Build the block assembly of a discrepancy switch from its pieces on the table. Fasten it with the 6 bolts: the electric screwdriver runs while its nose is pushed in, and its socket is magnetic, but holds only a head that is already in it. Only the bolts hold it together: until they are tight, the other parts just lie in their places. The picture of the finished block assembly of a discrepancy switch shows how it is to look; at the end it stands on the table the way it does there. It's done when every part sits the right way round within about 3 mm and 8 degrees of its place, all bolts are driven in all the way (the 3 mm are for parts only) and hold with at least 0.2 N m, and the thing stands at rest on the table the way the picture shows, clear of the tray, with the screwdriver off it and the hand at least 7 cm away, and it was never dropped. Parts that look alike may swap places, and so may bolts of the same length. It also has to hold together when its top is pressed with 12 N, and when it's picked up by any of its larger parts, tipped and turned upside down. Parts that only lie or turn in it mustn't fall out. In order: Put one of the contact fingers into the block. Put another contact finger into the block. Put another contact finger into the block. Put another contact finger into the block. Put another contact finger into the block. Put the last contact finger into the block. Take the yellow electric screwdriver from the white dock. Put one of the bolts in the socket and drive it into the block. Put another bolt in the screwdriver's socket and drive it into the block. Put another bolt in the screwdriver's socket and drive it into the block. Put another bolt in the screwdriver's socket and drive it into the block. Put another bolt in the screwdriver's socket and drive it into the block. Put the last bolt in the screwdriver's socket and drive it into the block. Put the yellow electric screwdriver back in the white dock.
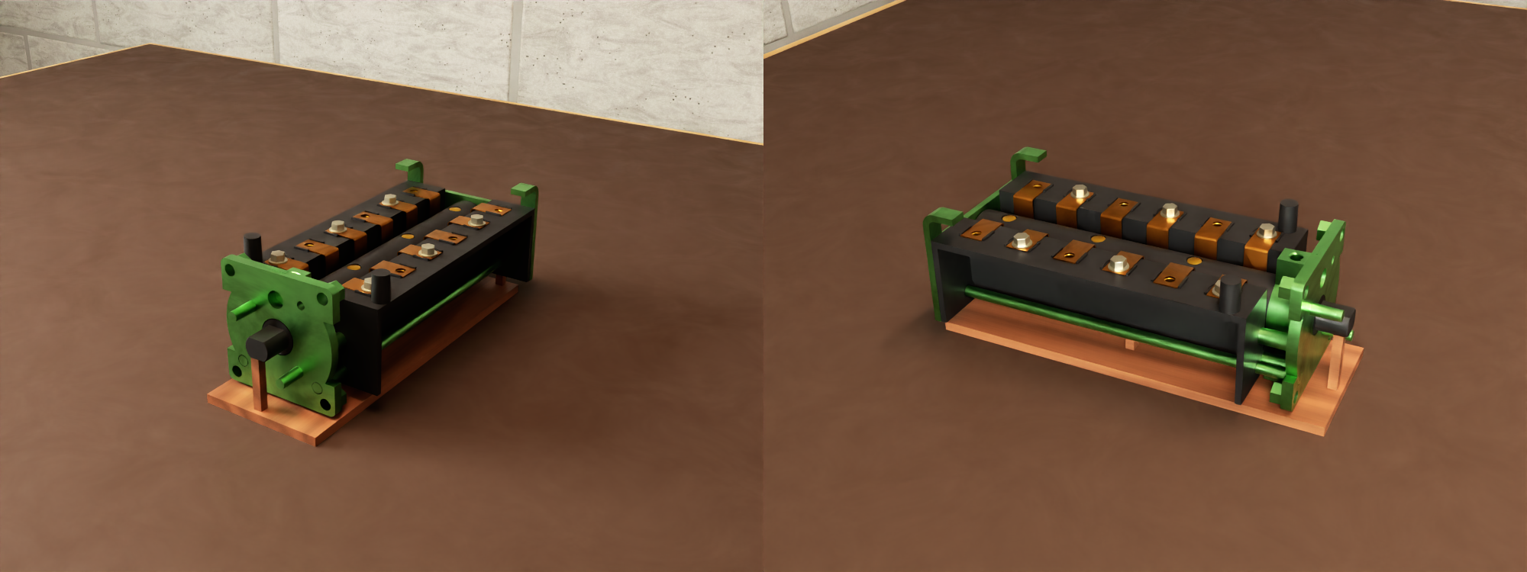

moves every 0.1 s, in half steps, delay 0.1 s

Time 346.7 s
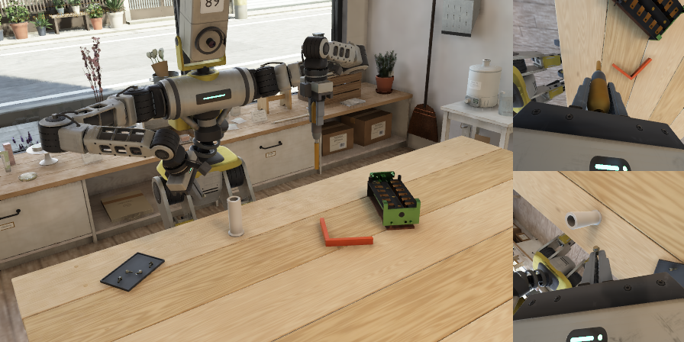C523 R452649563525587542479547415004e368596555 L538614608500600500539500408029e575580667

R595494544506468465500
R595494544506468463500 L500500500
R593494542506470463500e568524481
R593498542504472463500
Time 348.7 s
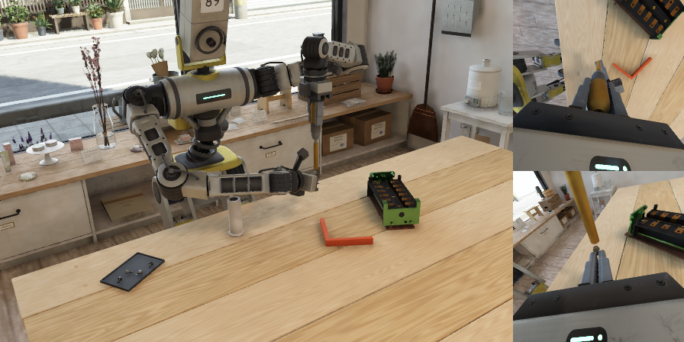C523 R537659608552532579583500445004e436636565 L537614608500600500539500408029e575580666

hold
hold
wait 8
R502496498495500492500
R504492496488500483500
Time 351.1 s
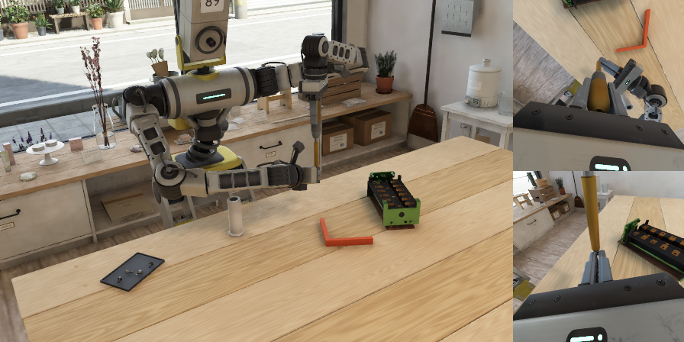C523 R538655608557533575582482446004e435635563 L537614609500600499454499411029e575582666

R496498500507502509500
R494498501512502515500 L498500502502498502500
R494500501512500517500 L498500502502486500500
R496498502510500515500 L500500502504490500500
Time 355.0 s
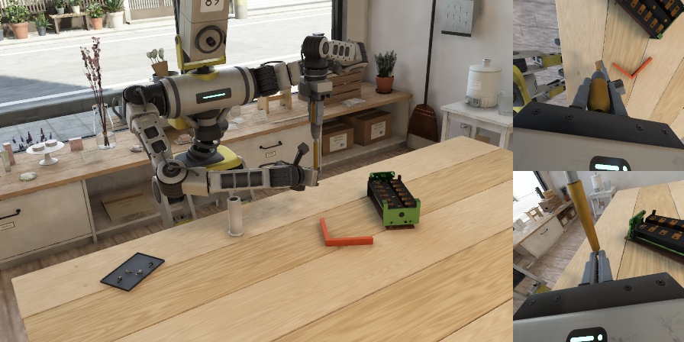C523 R537655608553532579583500445004e436634563 L537614608500600500539500408029e574578667

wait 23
R500502500500500500515
R500502500500500500508
hold
R498498500
R498498498
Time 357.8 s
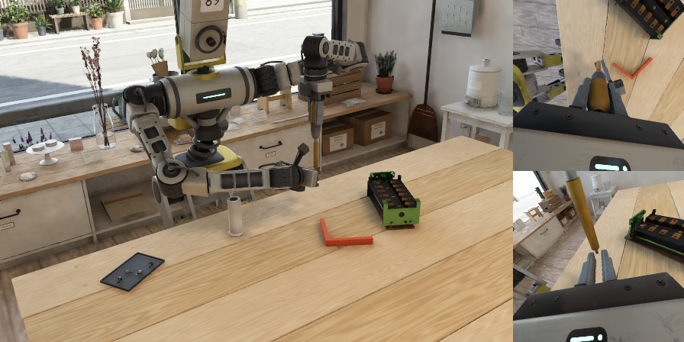C523 R537655608553532579583500444012e436634563 L537614608500600500539500408029e574578667

R490502485
R478504468498500500500
R465496457492500503500
R455484455486500503500
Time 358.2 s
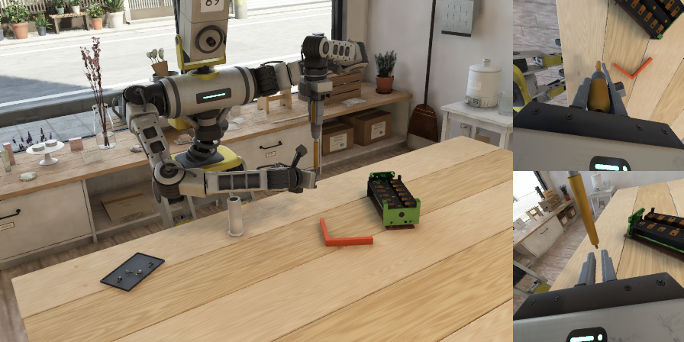C523 R535656605553533578583500444012e434634562 L537614608500600500539500408029e574578667

R436480450480500502500
R420482444476500503500
R413484443474500505500
R414488445475498507500
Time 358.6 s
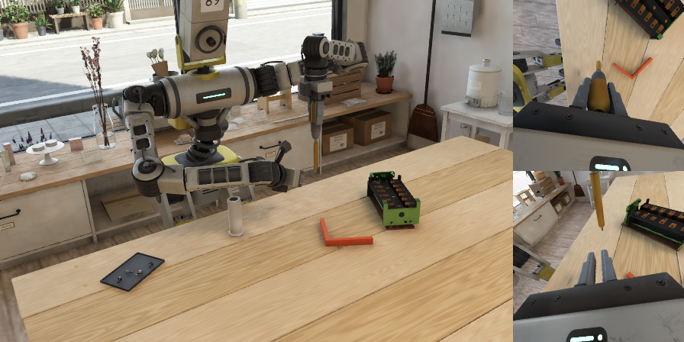C523 R524652596552543574583495444012e420627554 L537614608499600500539500408029e574578667

R410492449475498507500
R404494450475496507503
R400498448475496507500e413458491
R400500444475496507496
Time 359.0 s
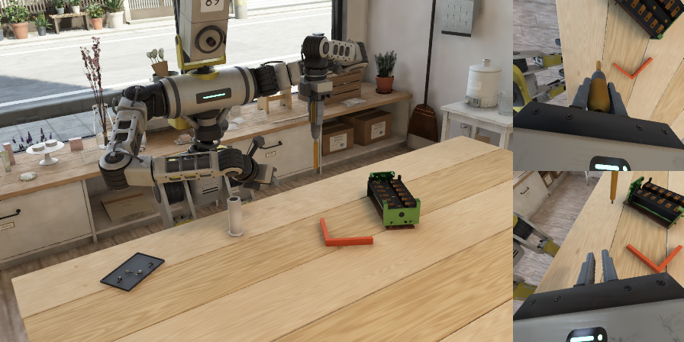C523 R504650584550559564583488446014e402619549 L537614608499600500539500408029e574578667

R403502444475496507500
R408500448475496507500
R410500451473496507500
R408500451473496509500
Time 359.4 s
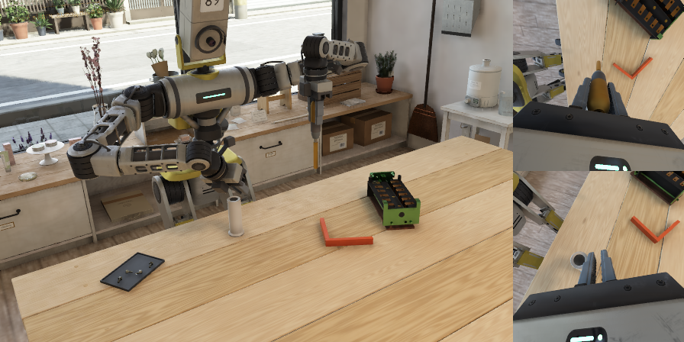C523 R480650571545574551586481452011e384611550 L537614608500600500539500408029e574578667

R408504451475496509500
R409508453475494509500
R407510454475494511500
R406510450475494511500
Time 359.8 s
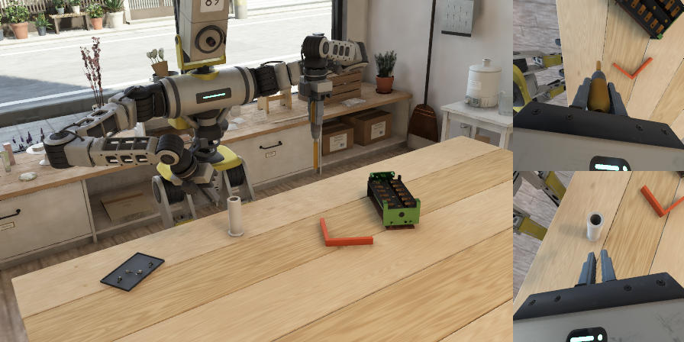C523 R460651560539585536588477459011e368606556 L537614608500600500539500408029e574578667

R404514450473494511500
R402520452473494513500
R404528452473494513500
R408538449473494513500
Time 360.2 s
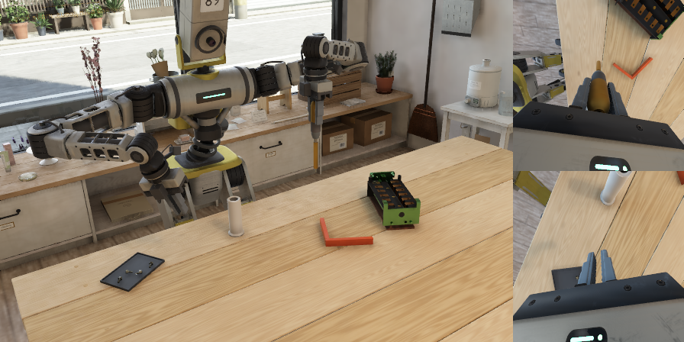C523 R442653551531592522591477466011e355602565 L537614608500600500539500408029e574578667

R413548453473494513500
R419558458473494513500
R442566468477494512500
R469570477483496510500
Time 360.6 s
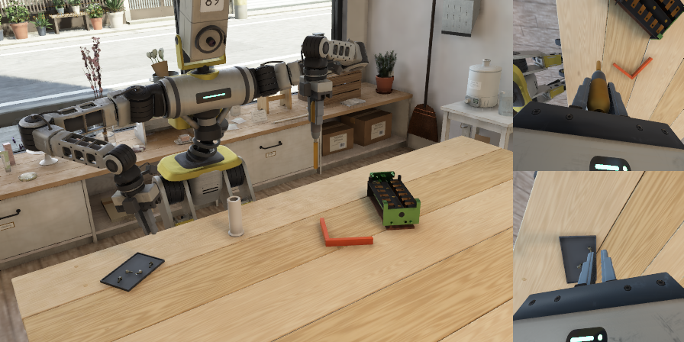C523 R420664540521598502595480476011e346600574 L537614608500600500539500408029e574578667

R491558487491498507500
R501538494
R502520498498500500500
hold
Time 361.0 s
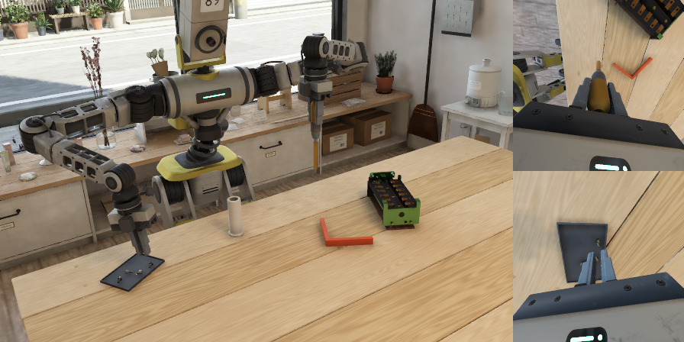C523 R416676536515599494597484480011e347602573 L537614608500600500539500408029e574578667

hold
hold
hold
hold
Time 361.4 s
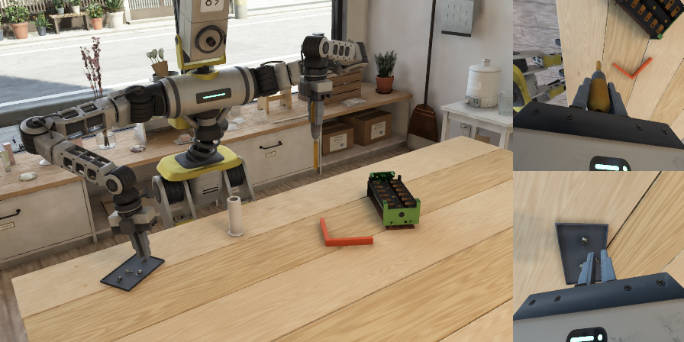C523 R416677536516599494596483480011e347602573 L537614608500600500539500408029e574578667

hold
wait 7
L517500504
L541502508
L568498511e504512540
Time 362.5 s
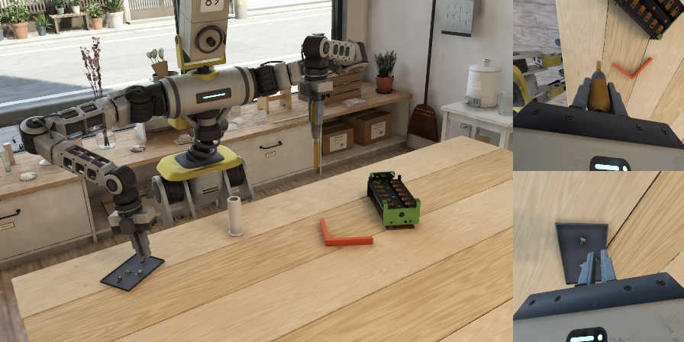C523 R416677536516599494596483480011e347602573 L538614609500600500539500408029e575578668

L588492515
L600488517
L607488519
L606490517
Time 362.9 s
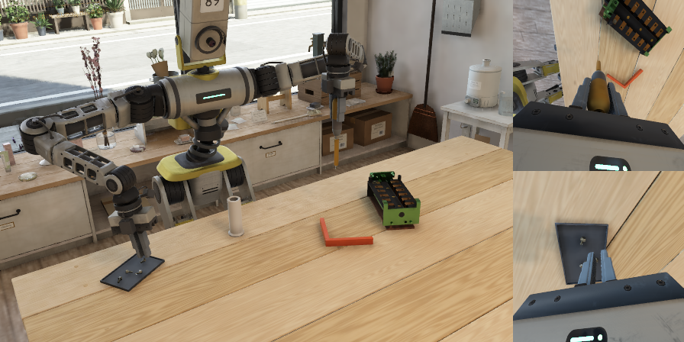C523 R416677536516599494596483480011e347602573 L556613612499600500539500408029e575582677

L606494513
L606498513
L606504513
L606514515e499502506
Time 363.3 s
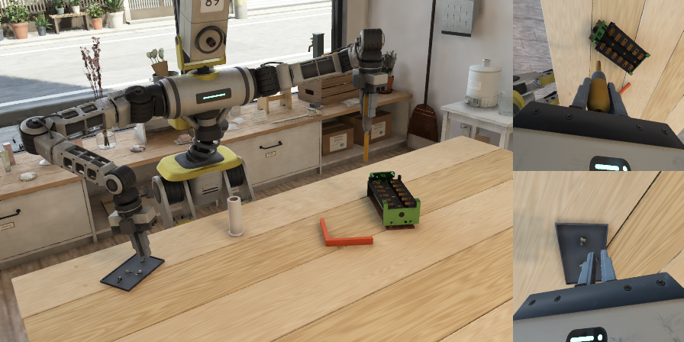C523 R416677536516599494596483480011e347602573 L579612615499600500539501408029e576585681

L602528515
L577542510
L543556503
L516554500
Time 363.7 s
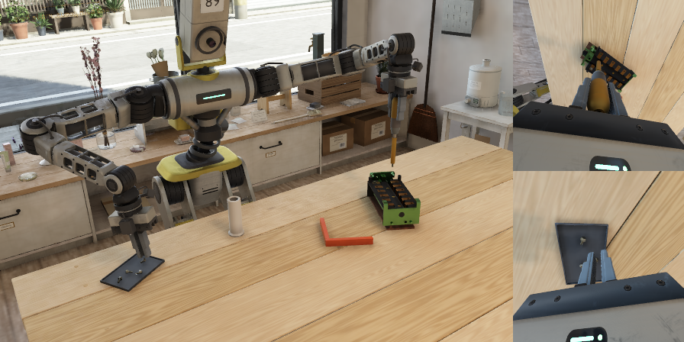C523 R416677536516599494596483480011e347603573 L600618618499600500539501408029e576586681

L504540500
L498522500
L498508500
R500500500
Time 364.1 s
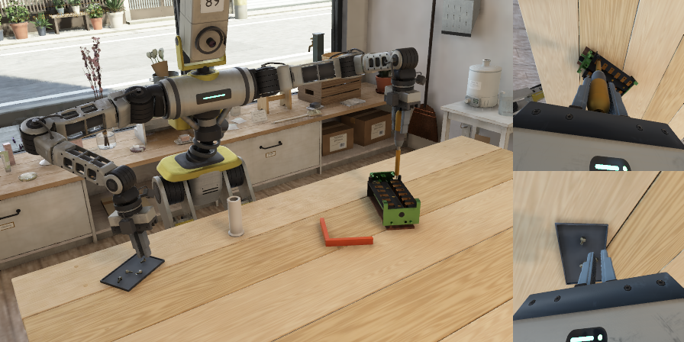C523 R416677536516599494596483480011e347603573 L602627618500600500539500408029e576589683

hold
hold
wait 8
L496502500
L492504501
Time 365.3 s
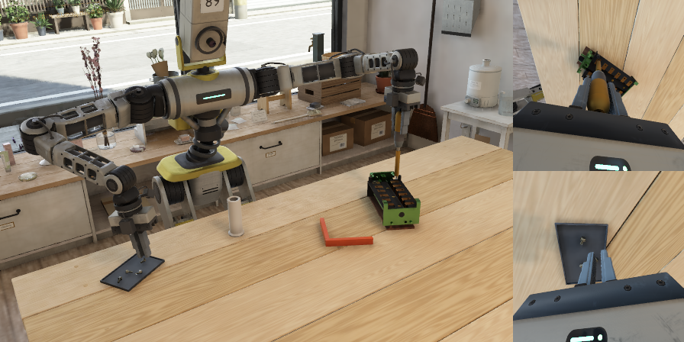C523 R416677536516599494596483480011e347603573 L602628618500600500539500408029e576589683

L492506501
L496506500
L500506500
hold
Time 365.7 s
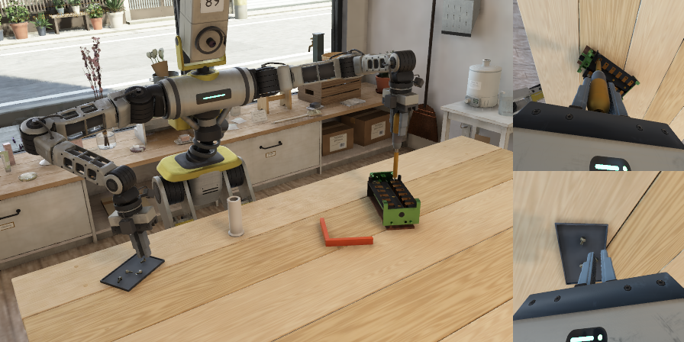C523 R416677536516599494596483480011e347603573 L601629618500600500539500408029e576590684

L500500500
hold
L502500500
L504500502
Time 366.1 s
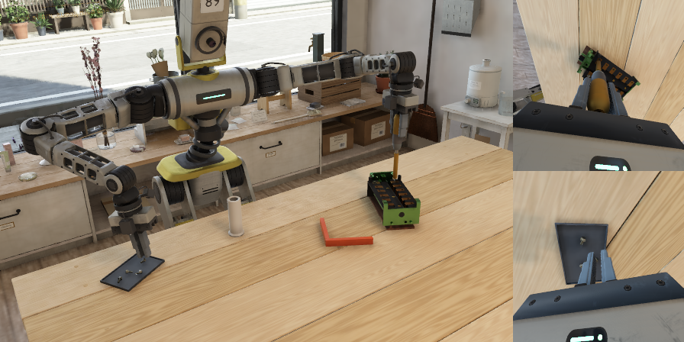C523 R416677536516599494596483480011e347603573 L601630618500600500539500408029e576590684

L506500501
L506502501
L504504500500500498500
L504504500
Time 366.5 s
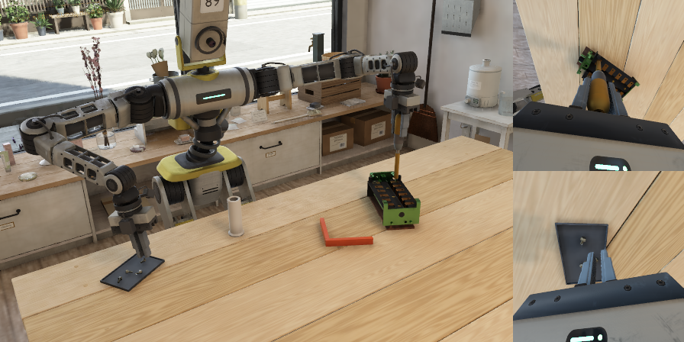C523 R416677536516599494596483480011e347603573 L602630618499600500539500408029e576590684

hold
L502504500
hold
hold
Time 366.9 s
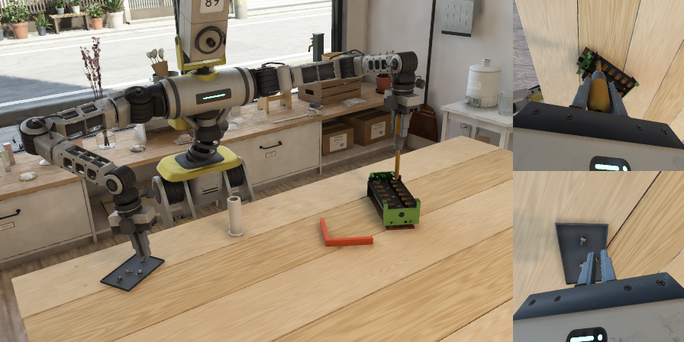C523 R416677536516599494596483480011e347603573 L602630618500600500539500408029e576590684

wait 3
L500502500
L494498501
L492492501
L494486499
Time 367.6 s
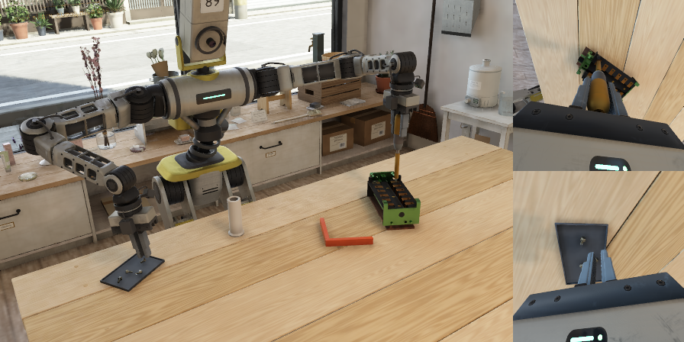C523 R416677536516599494596483480011e347603573 L602630618500600500539500408029e576590684

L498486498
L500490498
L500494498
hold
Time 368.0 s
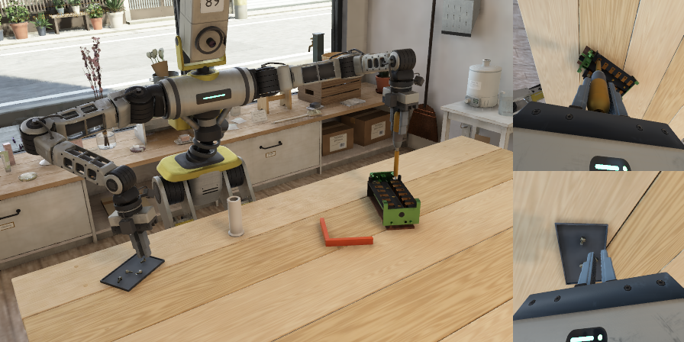C523 R416677536516599494596483480011e347603573 L601628618500600500539500408029e576589684

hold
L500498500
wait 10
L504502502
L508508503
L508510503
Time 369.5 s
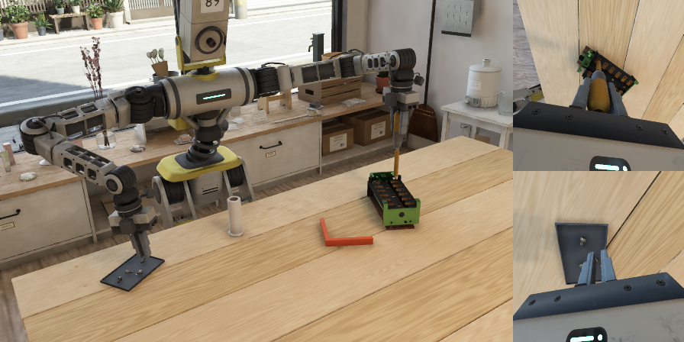C523 R416677536516599494596483480011e347603573 L601628618500600500539500408029e576589684

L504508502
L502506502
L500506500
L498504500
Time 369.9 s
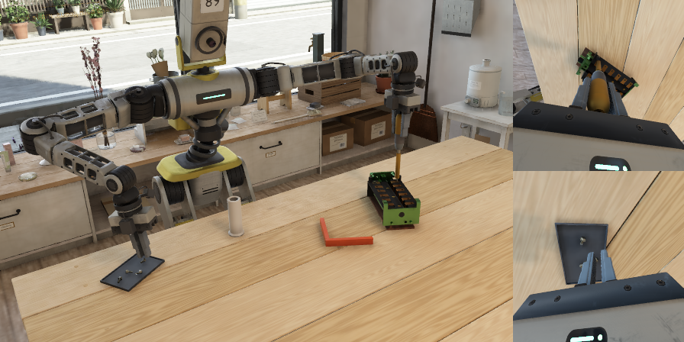C523 R416677536516599494596483480011e347603573 L603630618500600500539500408029e576590684

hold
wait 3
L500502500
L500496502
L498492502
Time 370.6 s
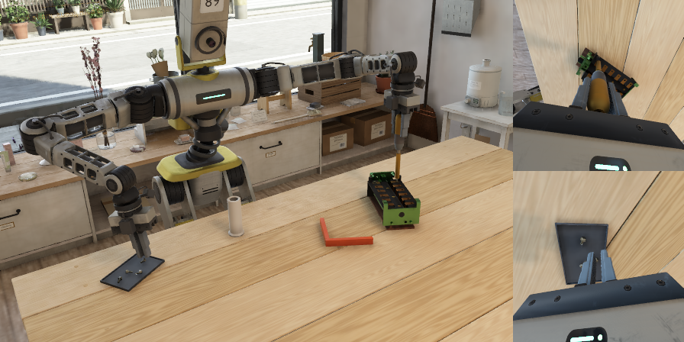C523 R416677536516599494596483480011e347603573 L602630618501600500539500408029e576590684

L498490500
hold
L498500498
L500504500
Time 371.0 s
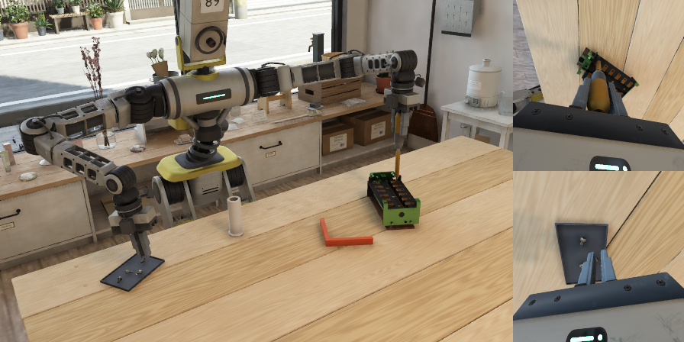C523 R416677536516599494596483480011e347603573 L602629619500600500539500408029e576590684

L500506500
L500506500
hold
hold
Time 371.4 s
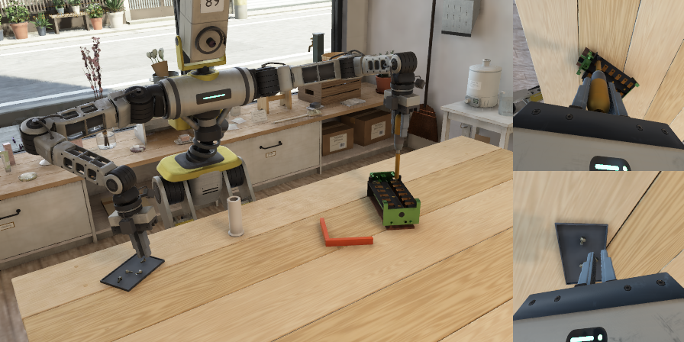C523 R416677536516599494596483480011e347603573 L602630619500600500539500408029e576590684

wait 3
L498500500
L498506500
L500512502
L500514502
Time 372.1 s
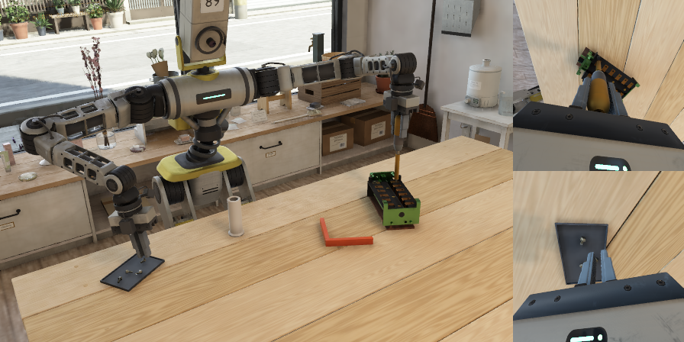C523 R416677536516599494596483480011e347603573 L602631619500600500539500408029e576590684

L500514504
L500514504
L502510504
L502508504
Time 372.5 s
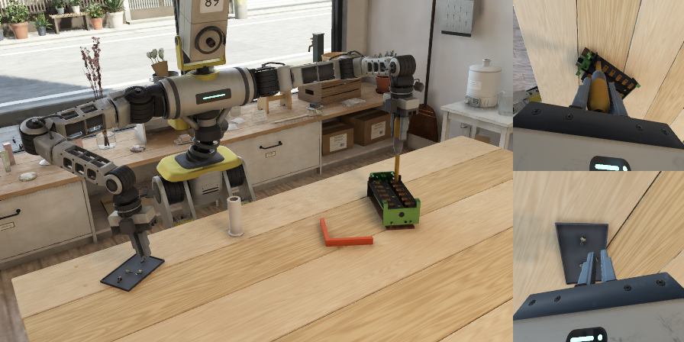C523 R416677536516599494596483480011e347603573 L602632619501600499539499408029e576591685

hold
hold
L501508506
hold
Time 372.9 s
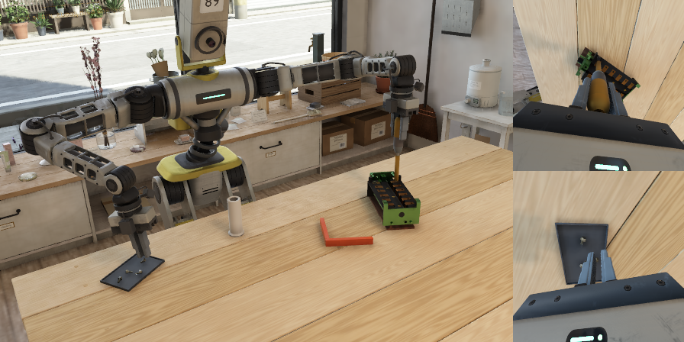C523 R416677536516599494596483480011e347603573 L602632619500600499539499408029e576591685

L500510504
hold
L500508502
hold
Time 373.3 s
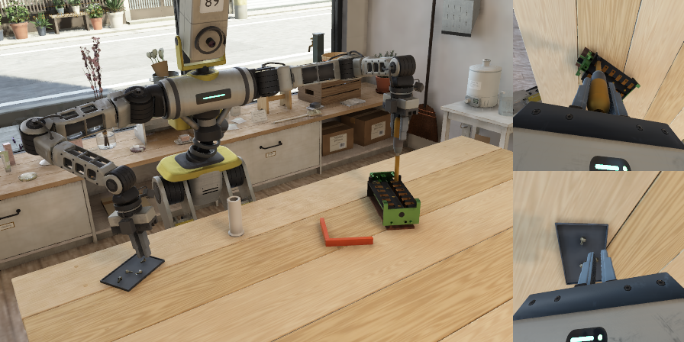C523 R416677536516599494596483480011e347603573 L602633619500600498539498408029e576591686

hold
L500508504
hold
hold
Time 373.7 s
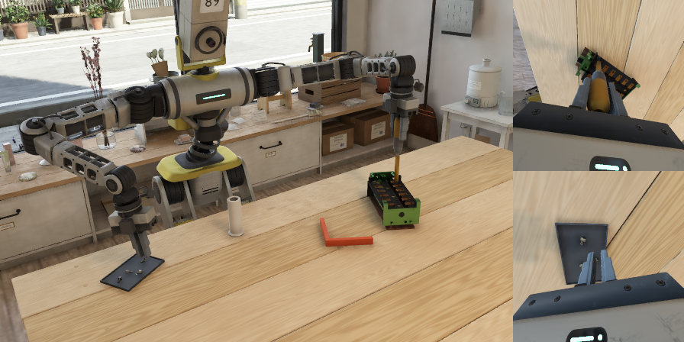C523 R416677536516599494596483480011e347603573 L602633619500600499539499408029e576591686

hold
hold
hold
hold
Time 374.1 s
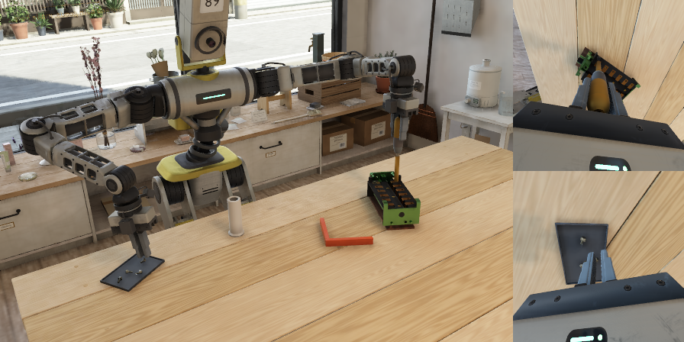C523 R416677536516599494596483480011e347603573 L602633619500600499539498408029e576591686

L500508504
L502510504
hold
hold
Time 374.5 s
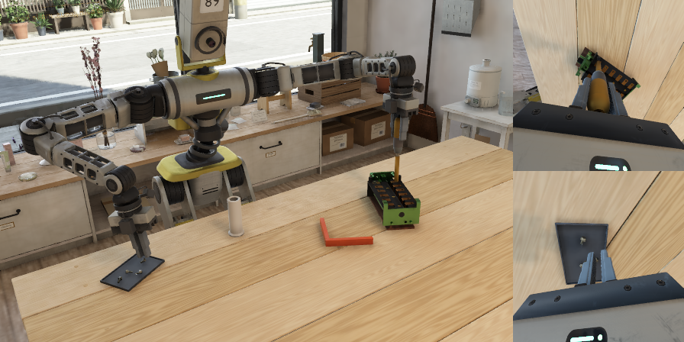C523 R416677536516599494596483480011e347603573 L602633619500600498539498408029e576591686

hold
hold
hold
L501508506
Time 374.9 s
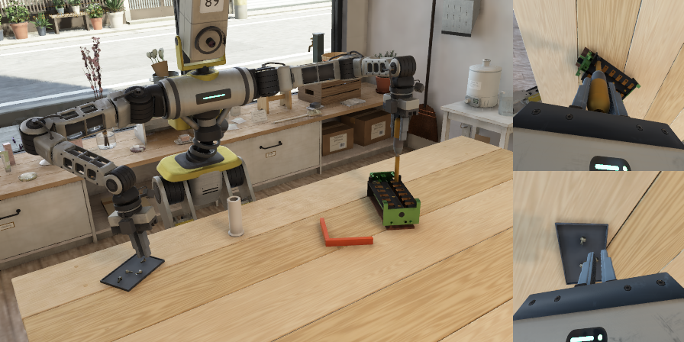C523 R416677536516599494596483480011e347603573 L602633619500600499539499408029e576591686

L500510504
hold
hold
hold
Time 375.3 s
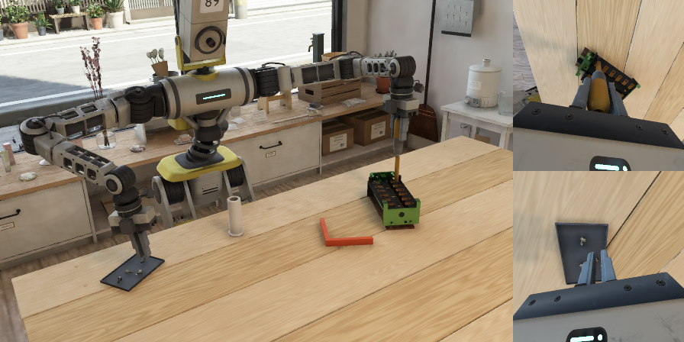C523 R416677536516599494596483480011e347603573 L602633619500600498539498408029e576591686

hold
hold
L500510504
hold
